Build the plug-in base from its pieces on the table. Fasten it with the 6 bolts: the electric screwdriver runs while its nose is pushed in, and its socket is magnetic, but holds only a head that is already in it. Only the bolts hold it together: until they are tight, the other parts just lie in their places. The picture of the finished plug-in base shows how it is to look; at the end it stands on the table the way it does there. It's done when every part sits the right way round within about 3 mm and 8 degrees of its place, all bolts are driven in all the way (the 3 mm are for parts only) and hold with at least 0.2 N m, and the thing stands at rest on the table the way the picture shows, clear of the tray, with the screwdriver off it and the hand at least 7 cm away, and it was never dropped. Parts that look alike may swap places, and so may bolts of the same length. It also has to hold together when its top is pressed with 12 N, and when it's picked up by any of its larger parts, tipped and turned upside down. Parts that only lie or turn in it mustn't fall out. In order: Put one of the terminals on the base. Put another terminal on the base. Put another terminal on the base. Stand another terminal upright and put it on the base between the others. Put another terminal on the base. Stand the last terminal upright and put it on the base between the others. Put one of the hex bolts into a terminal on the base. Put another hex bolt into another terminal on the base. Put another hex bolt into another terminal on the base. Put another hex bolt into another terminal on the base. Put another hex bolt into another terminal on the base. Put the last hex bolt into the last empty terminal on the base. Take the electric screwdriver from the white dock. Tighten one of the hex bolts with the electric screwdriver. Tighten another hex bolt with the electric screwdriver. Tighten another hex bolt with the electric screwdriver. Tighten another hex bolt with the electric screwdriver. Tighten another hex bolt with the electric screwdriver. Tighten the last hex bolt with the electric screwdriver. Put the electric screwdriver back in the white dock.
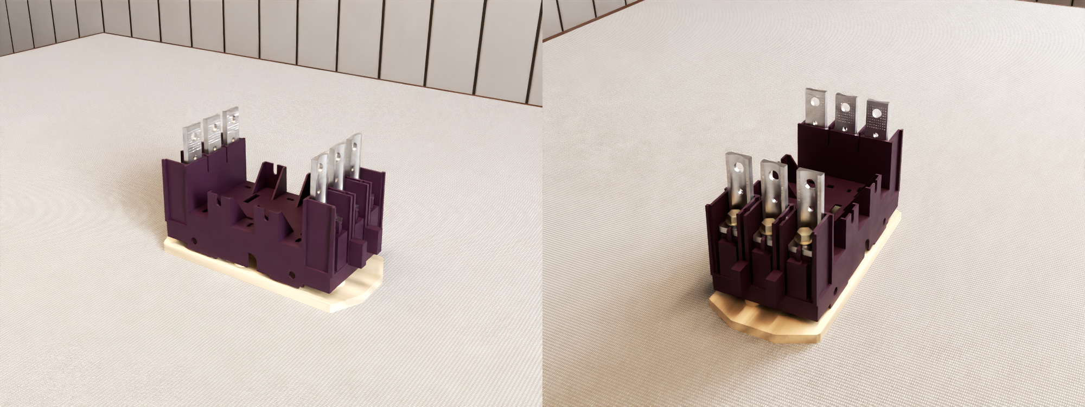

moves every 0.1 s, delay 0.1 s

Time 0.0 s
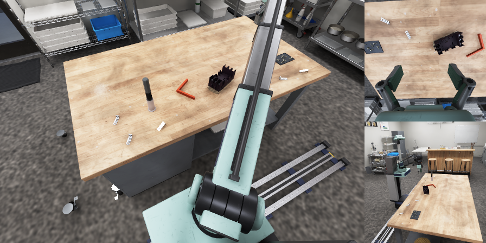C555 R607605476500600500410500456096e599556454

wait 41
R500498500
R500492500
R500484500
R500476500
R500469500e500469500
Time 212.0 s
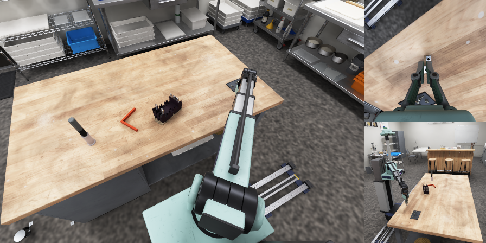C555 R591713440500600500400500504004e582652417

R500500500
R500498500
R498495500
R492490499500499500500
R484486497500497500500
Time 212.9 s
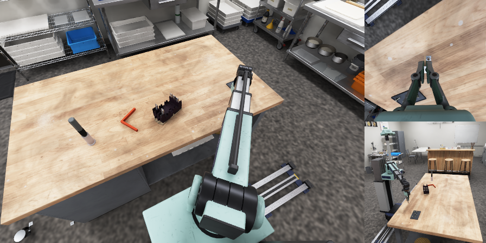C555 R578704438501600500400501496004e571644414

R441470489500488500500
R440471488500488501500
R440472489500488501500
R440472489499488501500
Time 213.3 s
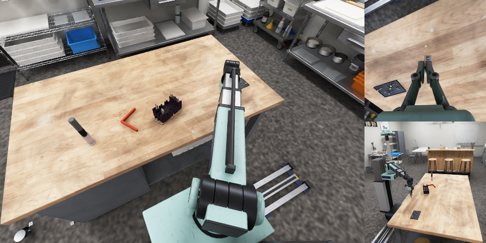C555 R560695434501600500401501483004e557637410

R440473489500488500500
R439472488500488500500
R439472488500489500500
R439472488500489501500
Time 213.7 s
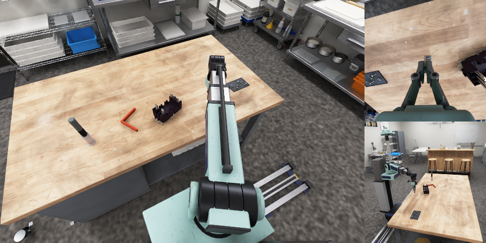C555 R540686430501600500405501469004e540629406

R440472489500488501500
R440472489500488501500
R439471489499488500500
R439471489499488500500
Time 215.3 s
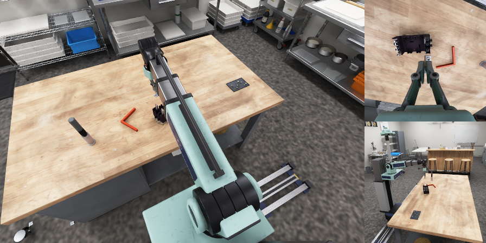C555 R466660416501600500431501427004e476607394

R499544500
R499545500
R499544500
R500541500
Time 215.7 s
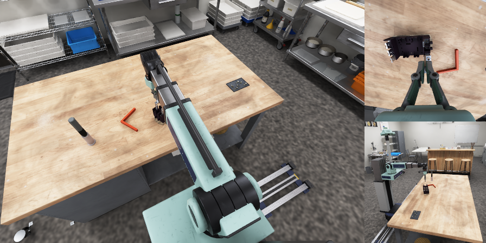C555 R466674416501600500431500427004e475617393

R500535500
R500528500
R500520500
R500512500
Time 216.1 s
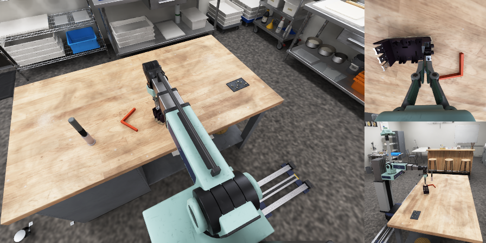C555 R466687416501600500431501427004e475629393

R501506500
hold
hold
hold
hold
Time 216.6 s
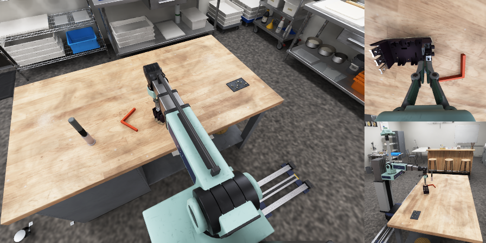C555 R466688416501600500431501427004e476630393

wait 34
R500501500
R500502499
R499503499501499500500
R499504499501499499500
R499505500
R500506500502500498500
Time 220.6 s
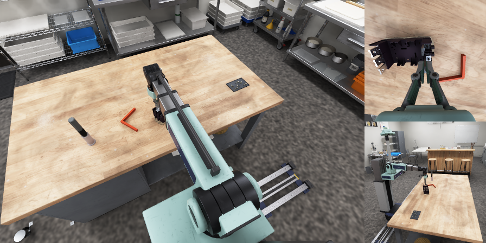C555 R466689416501600501432501427004e475631393

R500506500
R500506499503500498500
R500506499502500498500
R500507500502500498500
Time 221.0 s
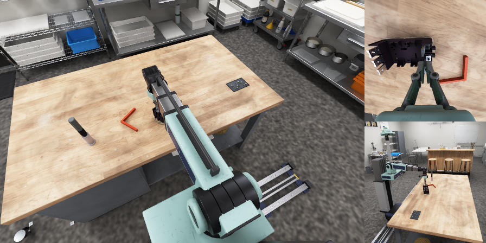C555 R466691416503600503432504427004e474633392

R501506501
R502506502
R502505502
R502504502
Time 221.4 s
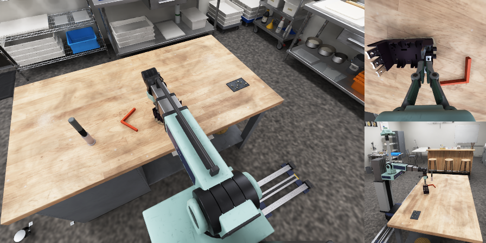C555 R466693416505600505432507427004e474635391

R501503501
R502502500
hold
R501501500
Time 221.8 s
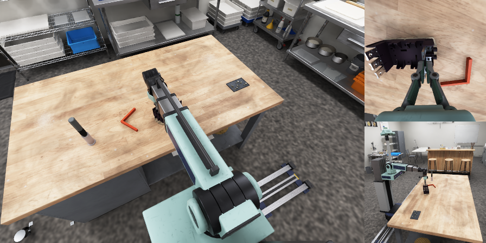C555 R466695416504600504432506427004e474636391

R500501501
R499501502
hold
R500501502
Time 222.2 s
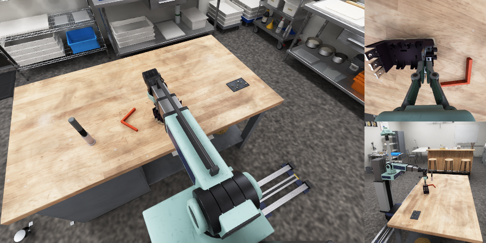C555 R466695417504600504432506427004e474636392

R501501501
R502502500
hold
hold
R501501501
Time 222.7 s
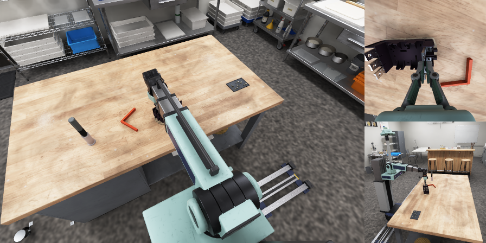C555 R466695416504600504432506427004e474636392

R500501502
hold
R500501501
R501502501
R501503501
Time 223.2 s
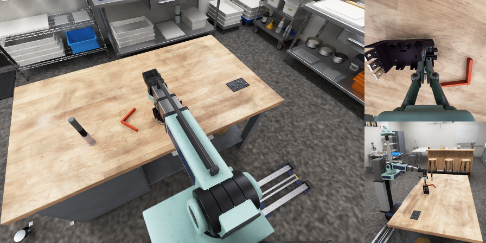C555 R466696417504600504432506427004e474637392

R501505501
R501505501500500500500
R501505501
R500500500
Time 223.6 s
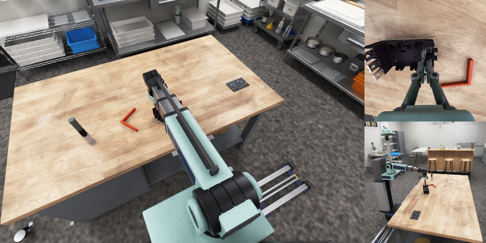C555 R466697417504600504432506427004e474637392

hold
R500500500
hold
hold
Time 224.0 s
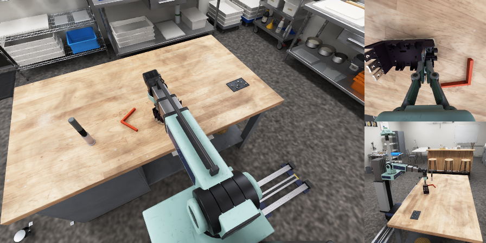C555 R466696416504600504432506427004e474637392

hold
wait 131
R500500500500500500514
R500500501500500500510
hold
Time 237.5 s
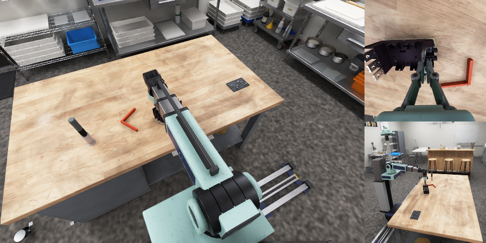C555 R466696417504600504432505427004e474637392

hold
hold
hold
hold
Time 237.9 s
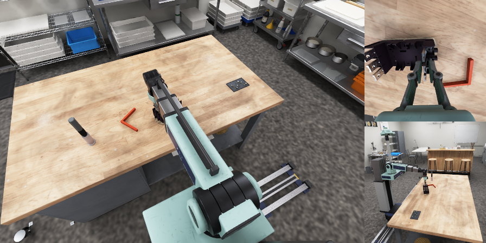C555 R466696417504600504432506427016e474637392

R500498499
R500495499
R500489500
R501483501
R506479503499500499500
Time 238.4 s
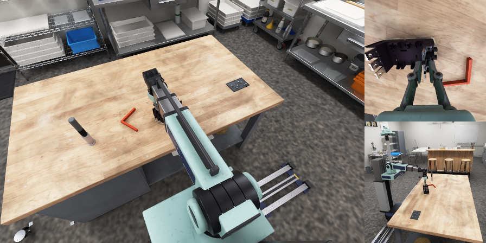C555 R466694417504600504432506427016e474636392

R513477507498500498500
R524479514496499496500
R534484520494499494500
R545491526492498492500
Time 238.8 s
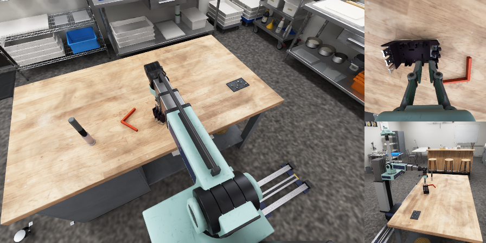C555 R473686421508600500433505426016e478629398

R553497530491498490500
R558501533490498489500
R559503534490498489500
R559505534490498489500
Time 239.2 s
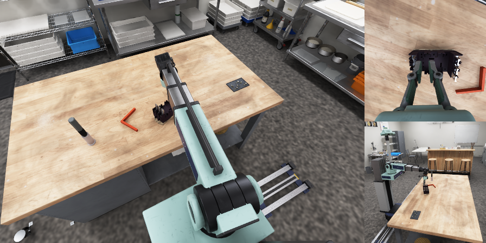C555 R489685430518598491435505424016e485629409

R558507534490498489500
R558508534490498489500
R558508533490498489500
R559509533490498488500
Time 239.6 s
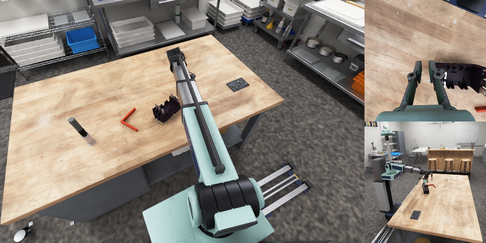C555 R510688442530593480437504422016e496633427

R559509533490498488500
R558510534491498488500
R558511534491498489500
R558513534491498489500
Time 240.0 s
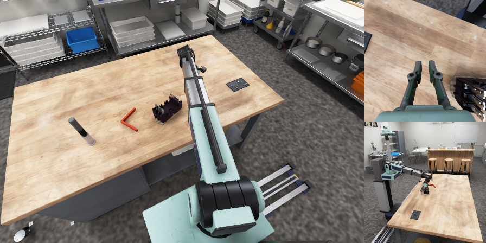C555 R530691454543585470439503421016e507639444

R559514534491498488500
R559514534491497488500
R559515533491497488504
R559517533491497488500
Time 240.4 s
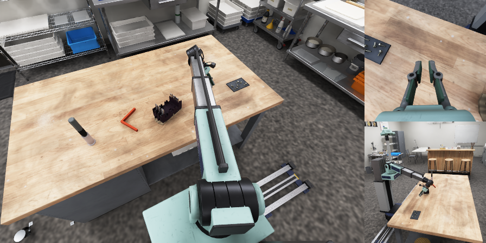C555 R553696467556573461442501419016e522651464

R559518533491498488500
R559518533492497488500
R559519533492497488497
R557519532492497488500
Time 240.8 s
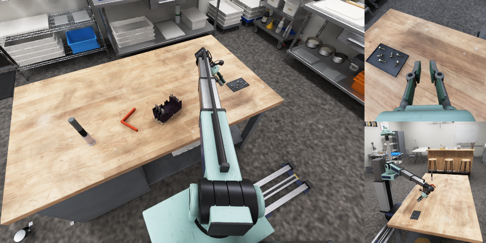C555 R571702477565562457444501417020e531660475

R556521531492498489500
R552521530493498489500
R548521527493497490500
R538519522494497492500
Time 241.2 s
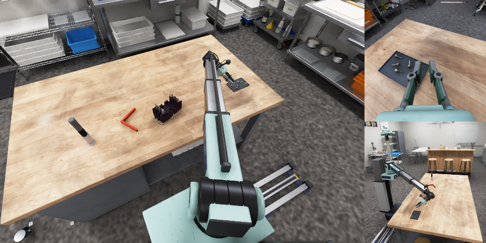C555 R592710489575547453446500416017e547677491

R529516517496498494500
R518512510498499496500
R510509505
R503504502
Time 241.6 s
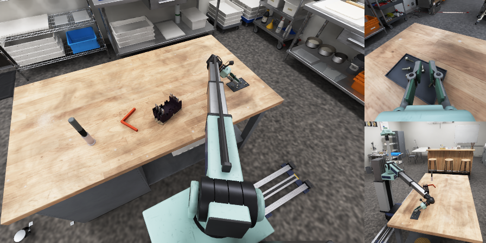C555 R600715493578541452448500415017e553685497

hold
hold
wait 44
R501502501500498500500
R501505501500496500500
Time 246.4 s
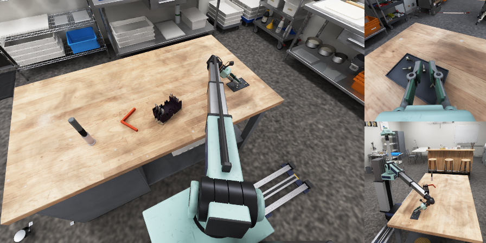C555 R600715494578541453448500415017e553685497

R502510501500494500500
R501514501500494500500
R501513501500495500500
R500511501
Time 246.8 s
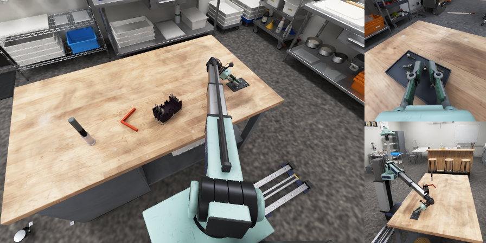C555 R600718494581541458454500411017e552688495

hold
R500503500
hold
R500500500500500500496
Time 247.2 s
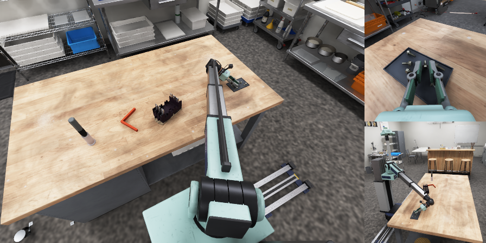C555 R600720494582540459455500411017e551690494

hold
hold
hold
R501500500
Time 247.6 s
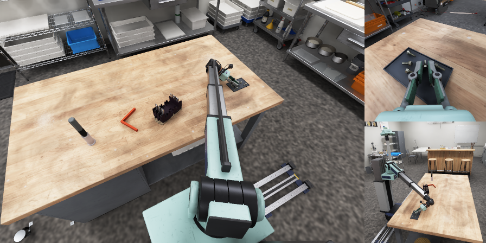C555 R600720494582540459455500411013e551690494

R503500499
hold
R502500499
R501500500500500500487
hold
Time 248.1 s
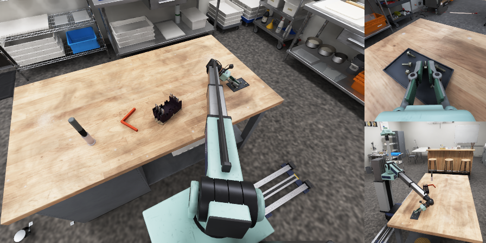C555 R601720494582540459455500411013e552690493

hold
hold
hold
hold
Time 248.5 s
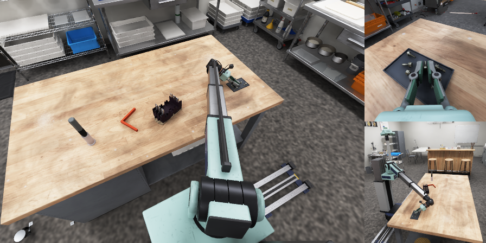C555 R601720494582540459455500411010e552690493

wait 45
R500499500
R500497499
R498492499500501501500
R495487497501502502500
R489482495502504505500
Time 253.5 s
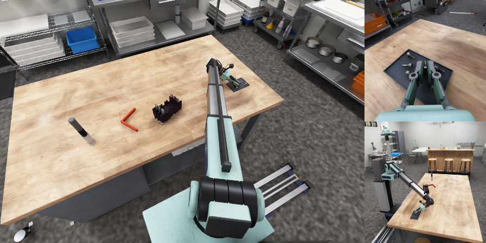C555 R601719494581541458455500411010e552689493

R483478492504506508500
R475475488506509511500
R469472484509512513500
R464473481510514514500
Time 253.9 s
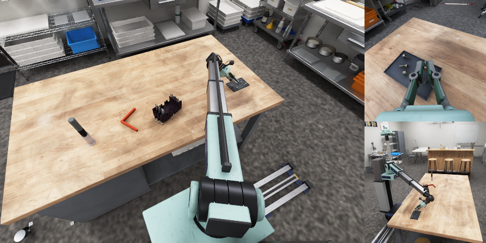C555 R593710490572553454446500416010e550674491

R461472480511515514500
R459474479510516514500
R459475478511516513500
R458476477512517513500
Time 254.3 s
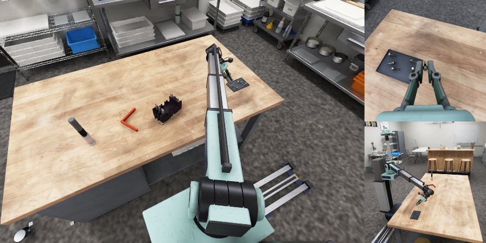C555 R581702484555567451434500425010e548661487

R458476477512517512500
R456477477513517511500
R455478476513517510500
R454480475513517509500
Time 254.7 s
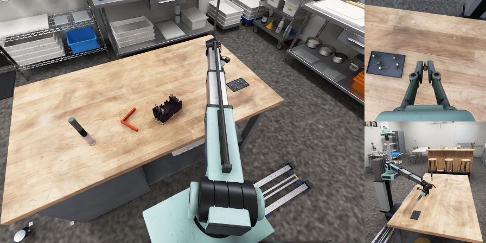C555 R564693474533583454419501442010e544644475

R454480475513517509500
R454481476514518508500
R453481475514518507500
R452483474514518506500
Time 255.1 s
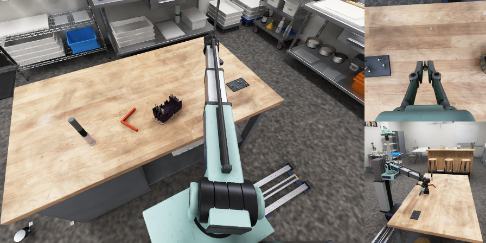C555 R550687467518591462409501458010e539635465

R451484473515518506500
R450485472515519505500
R450485471514519504500
R449486471514519503500
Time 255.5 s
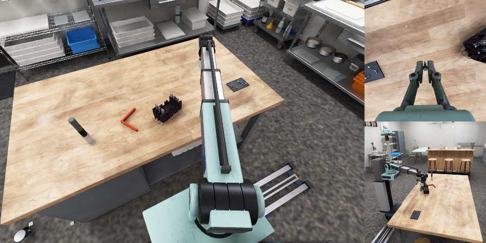C555 R533681457506597476402501479010e531627448

R449487472513519502500
R448489472513519501500
R447490471511519500500
R445491470509520500500
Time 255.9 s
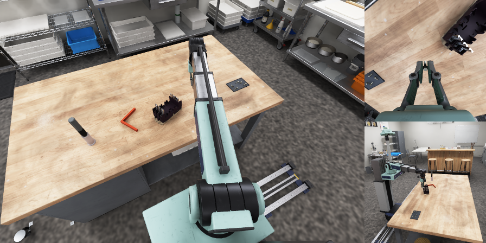C555 R516677448500600492400501502010e519621429

R444492469506520500500
R443493470504521500500
R443495471502521500500
R443497471501521500500
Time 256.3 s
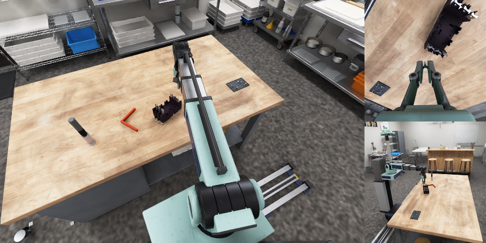C555 R496674437500600499403500526010e503619414

R443498471500521500500
R443500471500520500500
R444502472501520500500
R447507473503519498500
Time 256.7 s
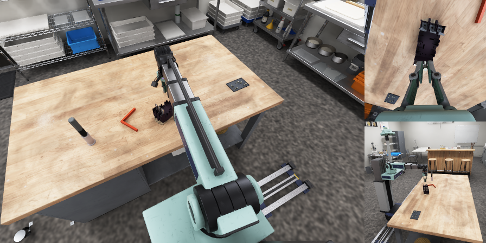C555 R477674427501600500413501549010e486618404

R452511476505517497500
R461519480507514495500
R471527484508510494500
R482534490508506494500
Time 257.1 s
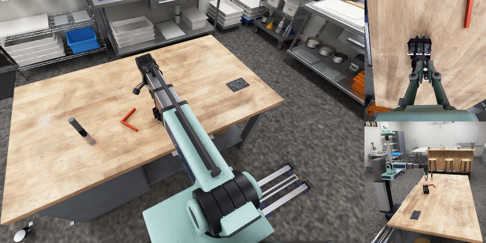C555 R460680418507599507425501566010e467623392

R490537495507503494500
R496536498505501495500
R499532499504500497500
R500524499503500498500
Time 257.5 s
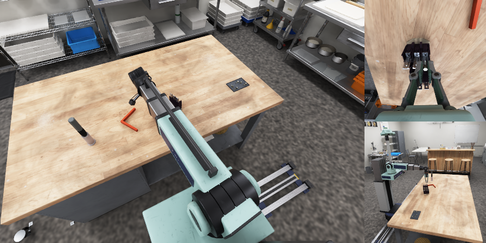C555 R457691417513598514427501568010e462632388

R500516500
R500509500
hold
hold
